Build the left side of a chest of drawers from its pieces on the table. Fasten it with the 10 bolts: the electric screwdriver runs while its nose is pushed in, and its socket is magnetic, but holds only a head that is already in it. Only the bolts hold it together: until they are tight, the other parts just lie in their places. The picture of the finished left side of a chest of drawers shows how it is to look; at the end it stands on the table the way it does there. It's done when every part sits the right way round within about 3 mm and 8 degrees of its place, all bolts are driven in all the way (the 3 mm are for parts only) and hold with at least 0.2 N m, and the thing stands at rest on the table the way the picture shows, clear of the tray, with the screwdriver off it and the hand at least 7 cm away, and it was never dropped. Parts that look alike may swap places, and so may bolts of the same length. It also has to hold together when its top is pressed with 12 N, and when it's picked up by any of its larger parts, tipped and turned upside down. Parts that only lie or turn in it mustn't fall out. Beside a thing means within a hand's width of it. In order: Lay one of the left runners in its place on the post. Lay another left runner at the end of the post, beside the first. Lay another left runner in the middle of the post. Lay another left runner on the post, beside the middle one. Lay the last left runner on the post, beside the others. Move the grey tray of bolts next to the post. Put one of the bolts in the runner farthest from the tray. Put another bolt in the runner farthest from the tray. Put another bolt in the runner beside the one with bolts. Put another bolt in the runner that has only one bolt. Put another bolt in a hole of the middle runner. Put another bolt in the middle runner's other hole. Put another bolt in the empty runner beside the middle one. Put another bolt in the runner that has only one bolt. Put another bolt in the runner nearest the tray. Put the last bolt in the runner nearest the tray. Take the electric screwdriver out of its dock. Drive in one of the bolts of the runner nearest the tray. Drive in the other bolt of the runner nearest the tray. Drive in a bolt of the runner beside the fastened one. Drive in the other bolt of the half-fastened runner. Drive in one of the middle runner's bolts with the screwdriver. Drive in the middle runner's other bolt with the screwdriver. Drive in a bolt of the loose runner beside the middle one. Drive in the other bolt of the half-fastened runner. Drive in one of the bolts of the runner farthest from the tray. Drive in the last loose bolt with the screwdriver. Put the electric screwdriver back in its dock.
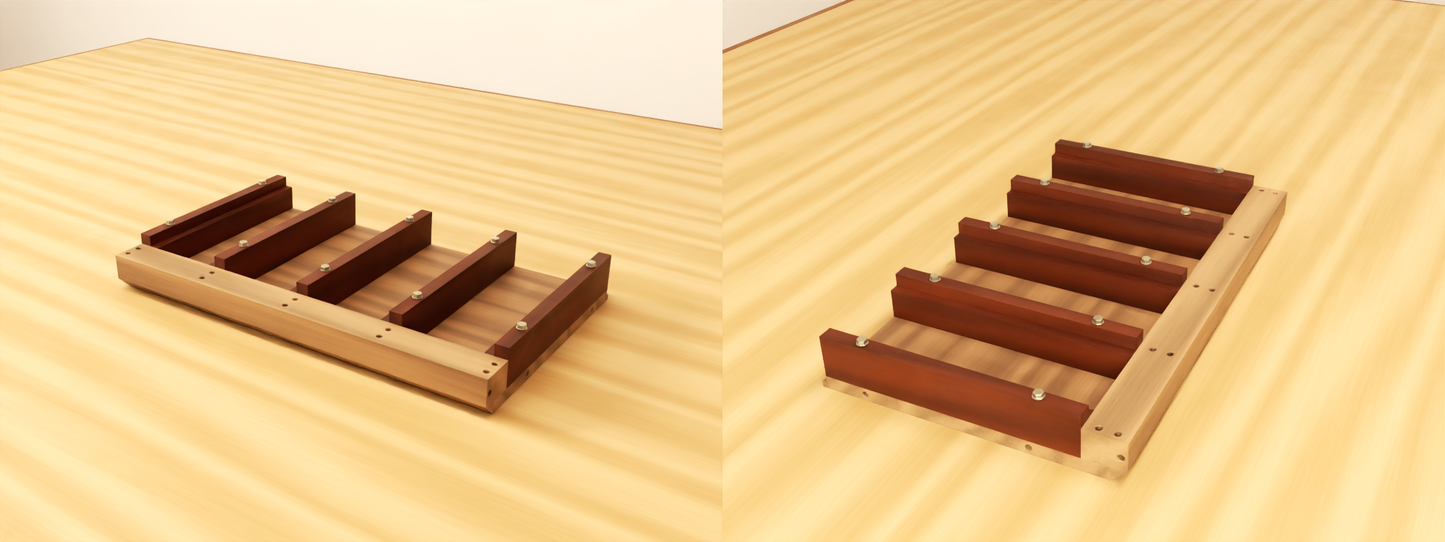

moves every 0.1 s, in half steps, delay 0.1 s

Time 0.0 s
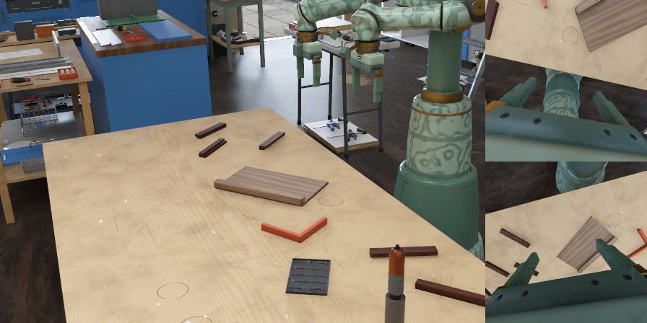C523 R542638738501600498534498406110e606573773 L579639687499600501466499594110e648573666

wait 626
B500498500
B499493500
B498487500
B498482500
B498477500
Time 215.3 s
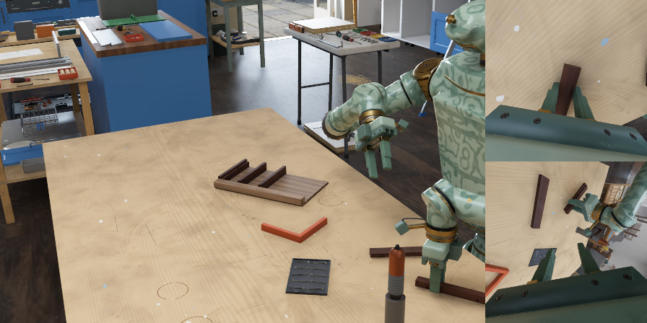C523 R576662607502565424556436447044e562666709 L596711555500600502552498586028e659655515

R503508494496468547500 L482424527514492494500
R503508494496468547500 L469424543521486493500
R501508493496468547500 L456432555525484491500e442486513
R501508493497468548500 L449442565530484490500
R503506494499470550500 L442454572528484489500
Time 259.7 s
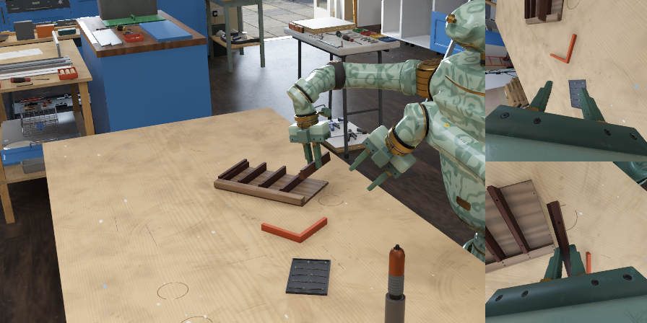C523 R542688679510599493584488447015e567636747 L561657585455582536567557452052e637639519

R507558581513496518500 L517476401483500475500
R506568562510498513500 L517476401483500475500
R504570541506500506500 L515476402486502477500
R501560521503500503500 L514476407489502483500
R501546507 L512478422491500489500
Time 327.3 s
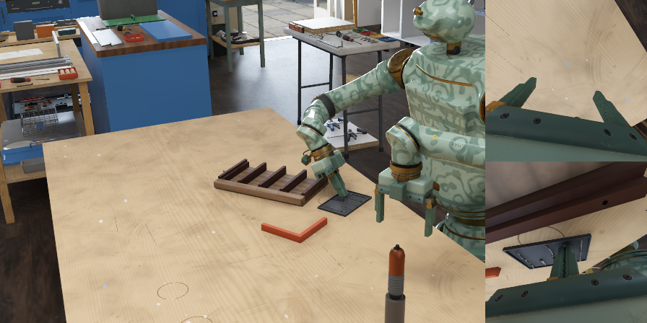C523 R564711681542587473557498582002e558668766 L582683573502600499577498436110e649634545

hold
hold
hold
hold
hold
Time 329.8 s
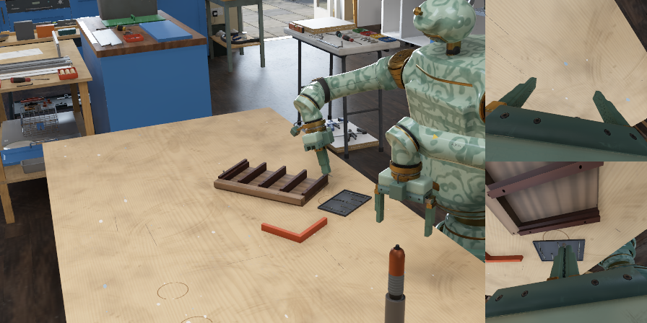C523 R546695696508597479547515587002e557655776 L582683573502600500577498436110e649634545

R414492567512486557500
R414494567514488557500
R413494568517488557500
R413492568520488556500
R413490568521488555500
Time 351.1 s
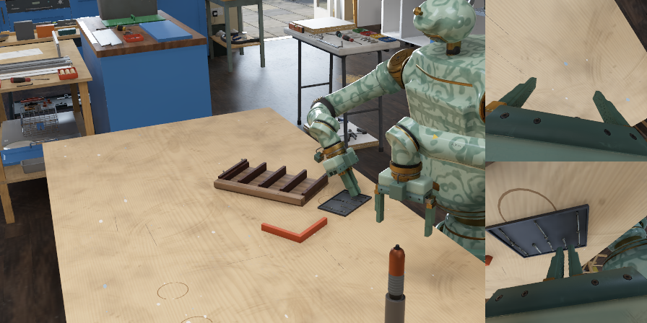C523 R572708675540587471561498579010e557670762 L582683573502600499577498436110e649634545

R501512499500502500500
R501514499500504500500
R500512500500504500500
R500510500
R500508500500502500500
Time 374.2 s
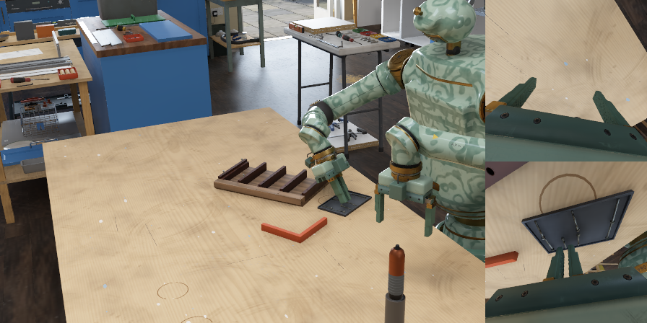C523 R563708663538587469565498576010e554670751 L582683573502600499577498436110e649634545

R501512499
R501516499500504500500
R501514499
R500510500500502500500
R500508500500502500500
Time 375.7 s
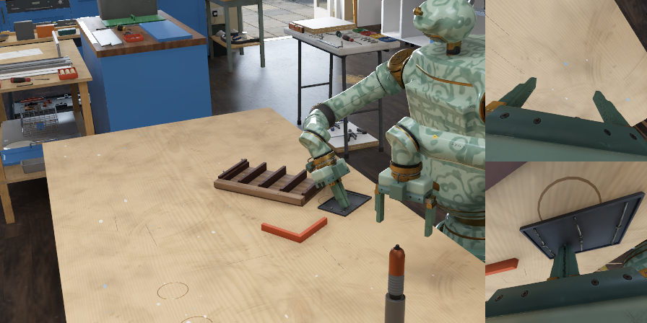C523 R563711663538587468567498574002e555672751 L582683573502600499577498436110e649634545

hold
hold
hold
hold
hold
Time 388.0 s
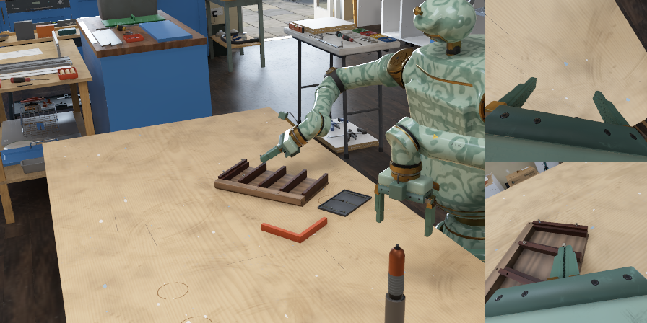C523 R504701733417555510511499599002e572654794 L582683573502600499577498436110e649634545

R500504500
R500504500
R500504500
R503504500
R503504500
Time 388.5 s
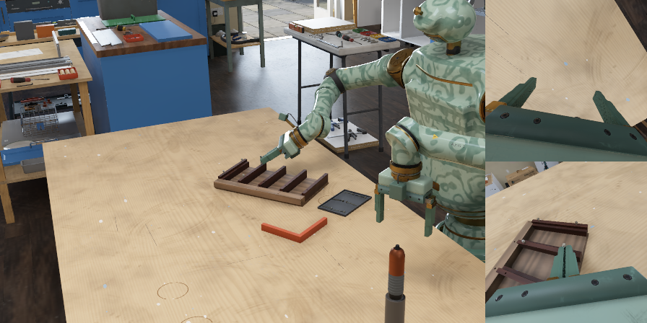C523 R503703733417555510511499599002e572654793 L582683573502600499577498436110e649634545

hold
R500500500
hold
hold
hold
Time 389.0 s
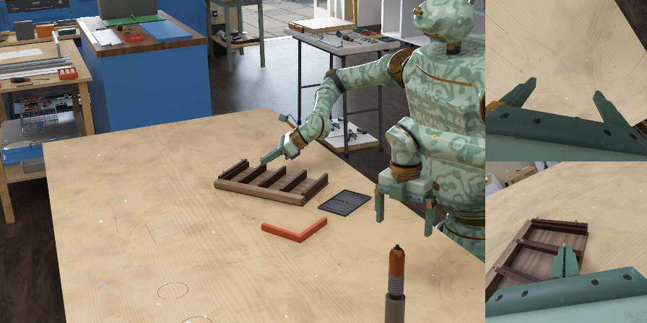C523 R504703733417555510511499599002e572654793 L582683573502600499577498436110e649634545

hold
hold
hold
hold
hold
hold
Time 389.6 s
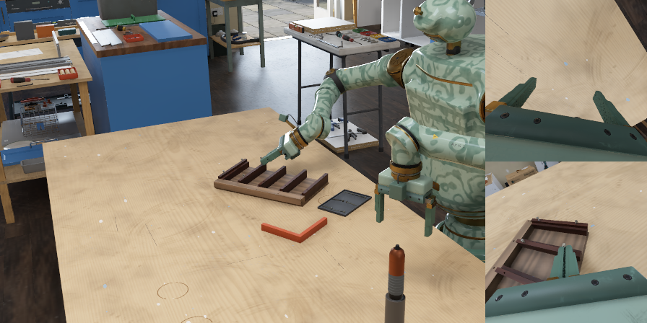C523 R504703733417555510511499599002e572654793 L582683573502600499577498436110e649634545

hold
hold
hold
hold
hold
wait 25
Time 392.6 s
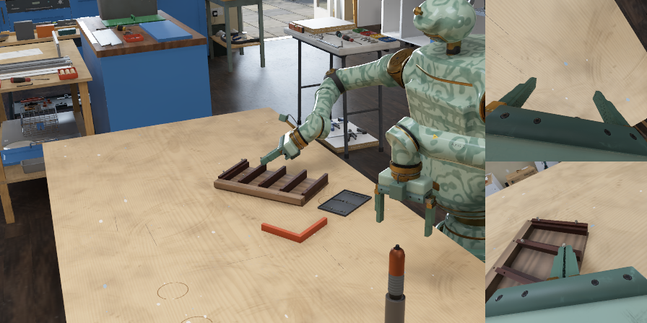C523 R504703733417555510511499599002e572654793 L582683573502600499577498436110e649634545

hold
hold
hold
hold
hold
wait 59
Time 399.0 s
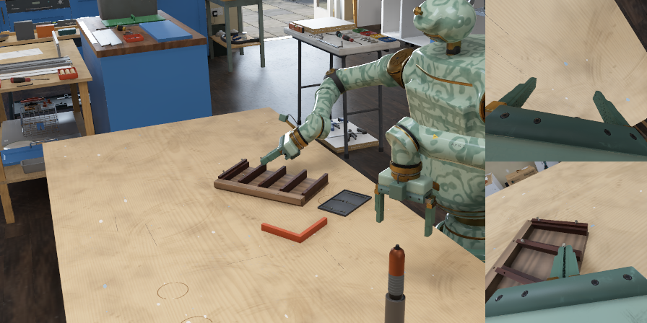C523 R504703733417555510511499599002e572654793 L582683573502600499577498436110e649634545

hold
hold
hold
R500498500500500500514
R500498500500500500508
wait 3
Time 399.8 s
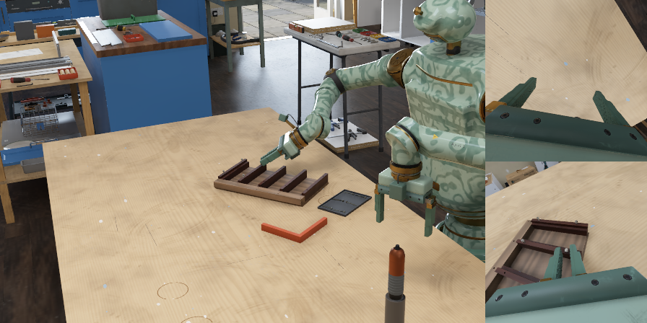C523 R503703733417555510511499599016e572654793 L582683573502600499577498436110e649634545

R503500500
R503494500
R503480500
R510468490499500499500
R527466470496500493500
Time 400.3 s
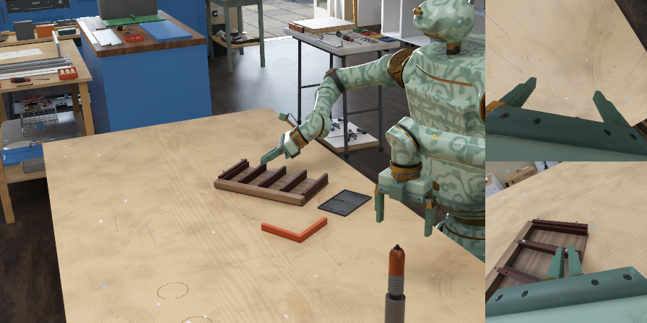C523 R504700733417555510511499599010e572653794 L582683573502600499577498436110e649634545

R545474452487502484500
R561486436476504470500
R569496430470506459500
R572502430469508452500
R570506432469512449500
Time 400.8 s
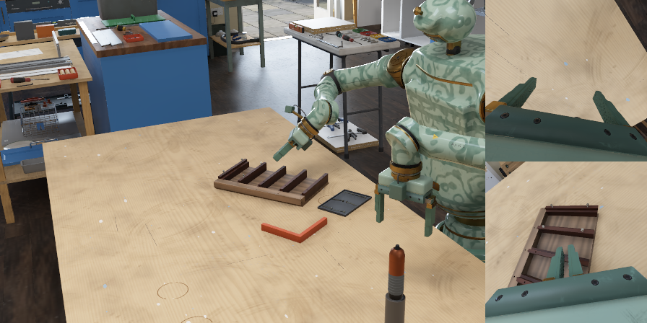C523 R520696716436577499518516597010e566655788 L582683573502600499577498436110e649634545

R569506430470512448500e467498465
R570506429473514448500
R573506429474514446500
R575504430477516446500
R575504430480516444500
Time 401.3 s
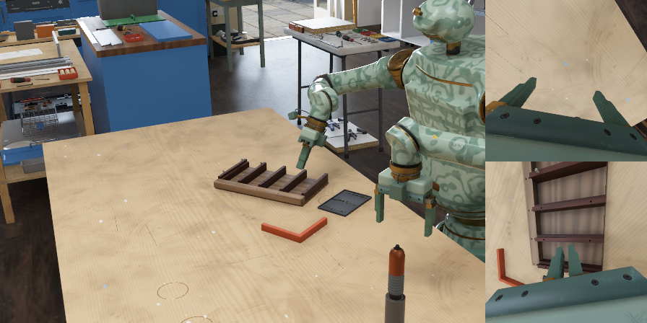C523 R537697699472595484538526589010e558656778 L582683573502600499577498436110e649635545

R573504429483516443500
R573506429486516443500
R573506432488516443500
R575510433490516442500
R570518435494514449500
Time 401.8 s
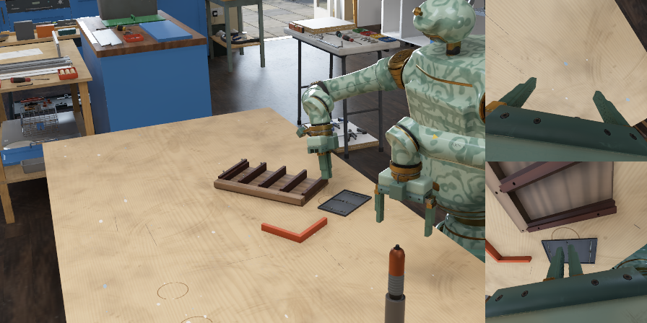C523 R556698681518594472561512579010e553660766 L582683573502600499577498436110e649635545

R561532439497510463500
R545540455497506477500
R524538476
R510528493
hold
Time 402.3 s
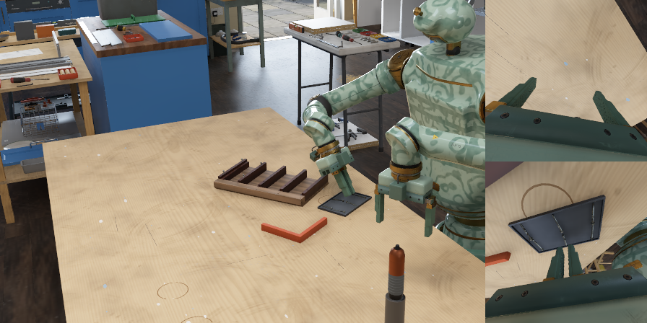C523 R568707669538587468567498574010e555669758 L582683573502600499577498436110e649635545

hold
hold
R500500500
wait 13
R500508500
R501518499500504500500
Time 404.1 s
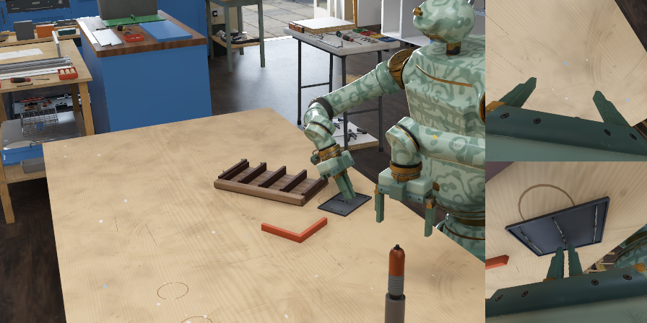C523 R567708669538587468567499574010e555669758 L582683573502600499577498436110e649635545

R503520500
R503514500500504500500
R501508499
hold
hold
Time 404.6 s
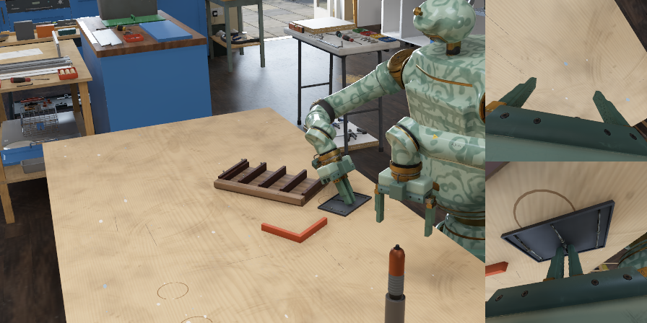C523 R568711669537587467569498573010e556671758 L582683573502600499577498436110e649635545

R500504500500500500491
hold
hold
hold
R503504500
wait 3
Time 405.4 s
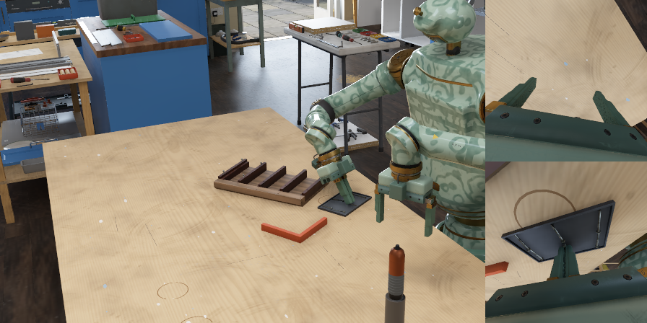C523 R567711669537587467569499572002e556671758 L582683573502600499577498436110e649635545

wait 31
R503498500
R503484500
R494462503501498504500
R479440510504496516500
R462436519507494530500
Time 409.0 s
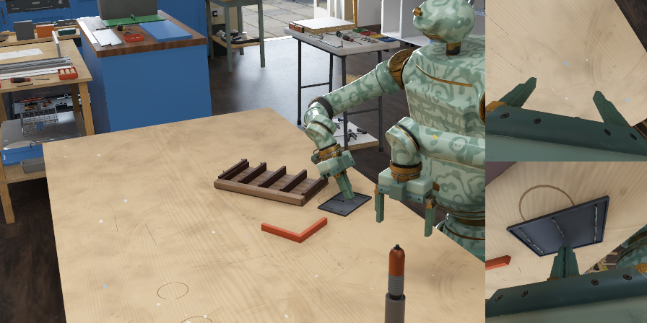C523 R566704669533589468568501573002e553666758 L582683573502600499577498436110e649635545

R445448527511492542500
R435464531516488552500
R429474534519486555500
R428480536521488555500e487468493
R428484536524488555500
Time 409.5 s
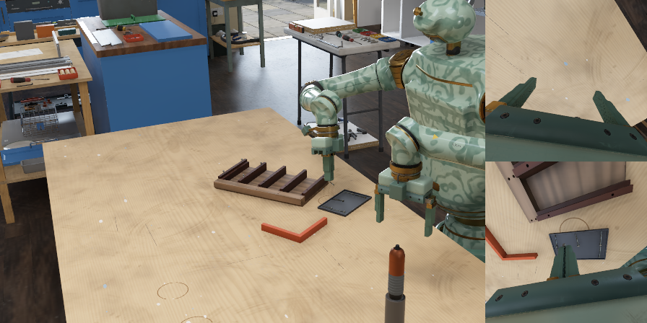C523 R549695678492598483555518581002e548653758 L582683573502600499577498436110e649635545

R427486534527488555500
R424488534530488552500
R425490536531488551500
R425490536533488549500
R427490537536490549500
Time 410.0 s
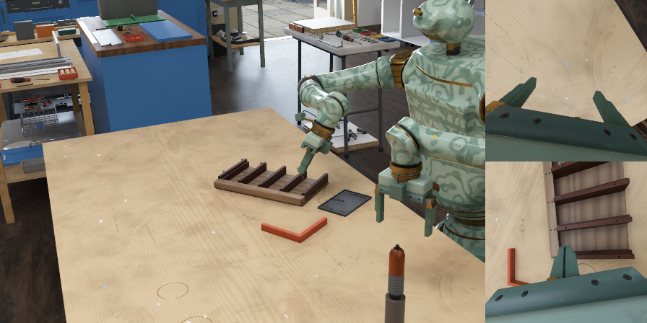C523 R529693687448585505537516592002e546649756 L582683573502600499577498436110e649635545

R427492537538492549500
R424494537536494547500
R421500540531494539500
R428510538524496527500
R451524527514498514500
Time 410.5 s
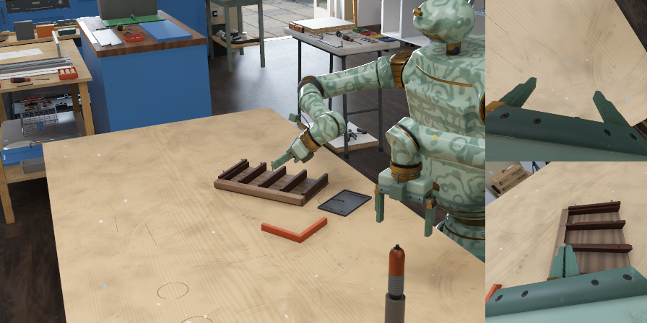C523 R507693698420556524528499596002e547650756 L582683573502600499577498436110e649635545

R473530516
R492532506
R500526503
R503514500
hold
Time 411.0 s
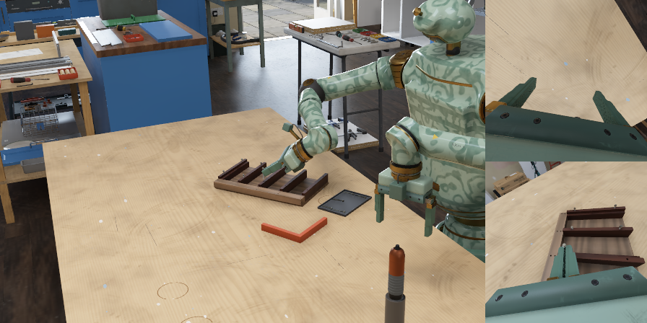C523 R505699699420554524528499596002e548653757 L582683573502600499577498436110e649635545

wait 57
R501500501
R501502501
R501504501
R500504500
R501504499
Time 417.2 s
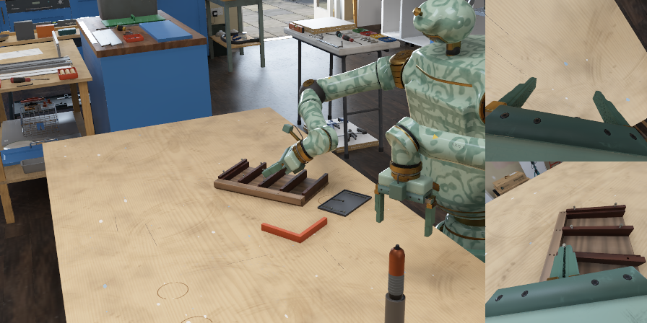C523 R505700699420554524528499596002e548653757 L582683573502600499577498436110e649635545

R503504500
R501504501
R501504501
hold
R503502500
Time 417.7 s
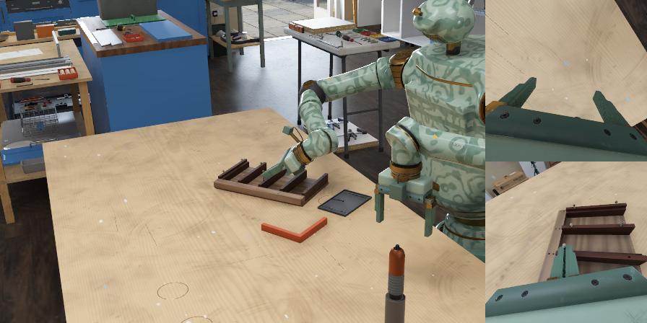C523 R505701699420554524528499596002e548654757 L582683573502600499577498436110e649635545

R501504501
R500504500
R500504500
R501506499
R501506501
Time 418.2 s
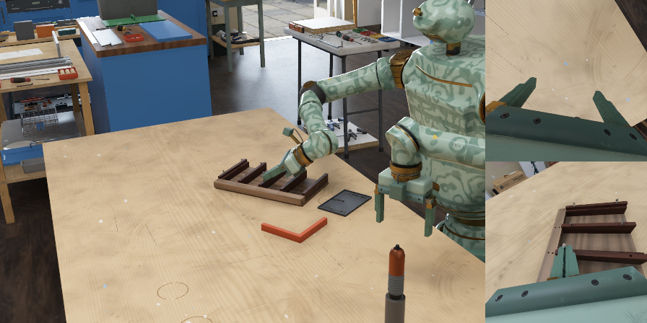C523 R505703699420555524528499596002e548655756 L582683573502600499577498436110e649635545

hold
hold
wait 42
R500500500500500500514
R500500500500500500508
hold
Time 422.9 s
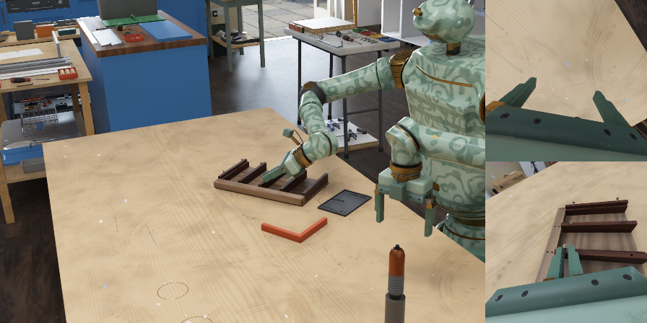C523 R505703699420555524528499596009e548655756 L582683573502600499577498436110e649635545

hold
R503494500
R503482500
R506470497501498499500
R520466483513492493500
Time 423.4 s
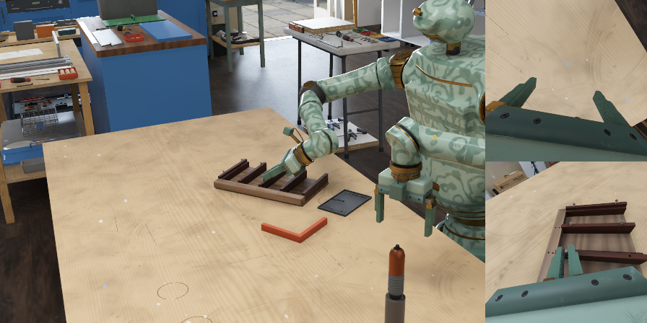C523 R506699699420555524527497596010e548654757 L582683573502600499577498436110e649635545

R534470472525484486500
R538480470535476479500
R534490474541472476500
R531498477542468472500
R530498479542466472500
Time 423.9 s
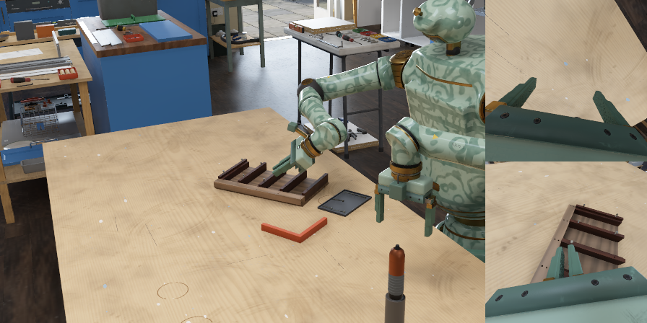C523 R514695692426562525502464593010e545650749 L582683573502600499577498436110e649635545

R531500477539466472500
R531500477538466473500
R531502477538464473500
R530502479537462472500
R530502479535462470500
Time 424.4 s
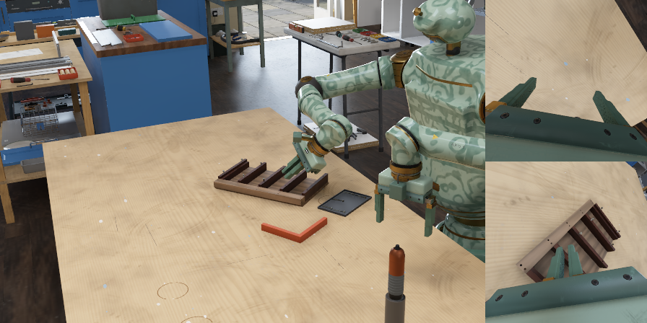C523 R522695686436572526456438565010e543647742 L582683573502600499577498436110e649635545

R530500479534462472500
R530500479531460472500e498484473
R531502477531458472500
R531504477531458472500
R531506477530458470500
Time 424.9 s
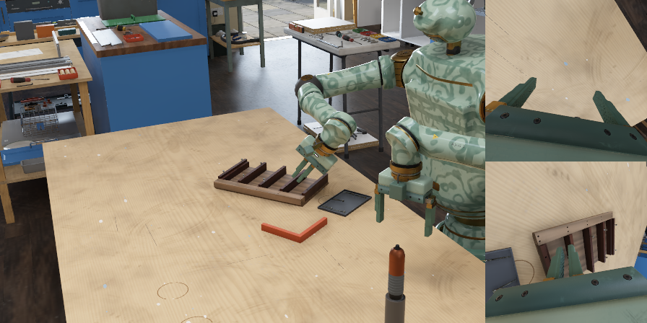C523 R529695679446580526423441522010e543644735 L582683573502600499577498436110e649634545

R530504479527456470500
R530504479527456470500e501494479 L501498501
R531506480524454470500e500490477
R530506479523454472500
R530508479521454470500
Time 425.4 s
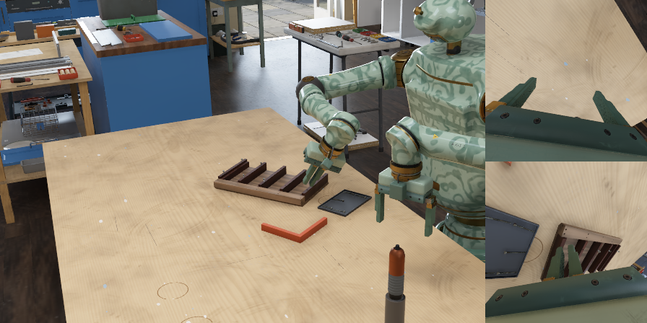C523 R536697673457587526410462479010e543644729 L582683573502600499577498436110e649634545

R530508479521452470500
R532510479518452470500
R531516477517452472500
R535528473515456473500
R535536473511464477500
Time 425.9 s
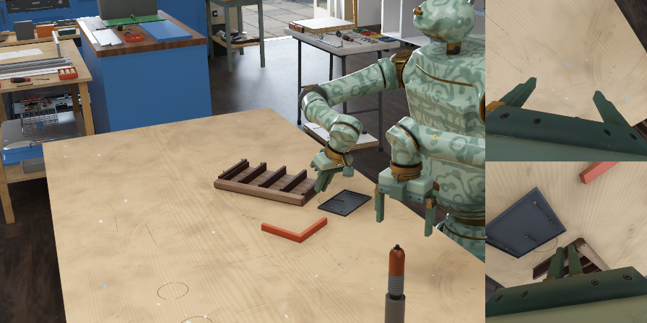C523 R545703665472592525425495435010e546651722 L582683573502600499577498436110e649634545

R525536483506480489500
R511530494
R504516499
hold
hold
